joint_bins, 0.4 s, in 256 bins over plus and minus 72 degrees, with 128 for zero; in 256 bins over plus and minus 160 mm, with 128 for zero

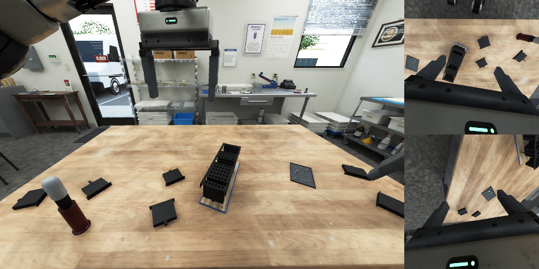R joints 123 78 -86 134 -81 97 -83, 347 -282 294, 42 0 -91, 58 77 27, 110. L joints 133 29 -90 82 -54 114 -116, 386 129 433, 0 1 -100, -3 100 1, 110. Torso joints 337. Base. Camera 129 22 480, 87 22 -45, 24 -97 0

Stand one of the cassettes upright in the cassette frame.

128 128 128 128 128 128 128 255 144 143 95 144 133 118 134 255 128 128 128 128
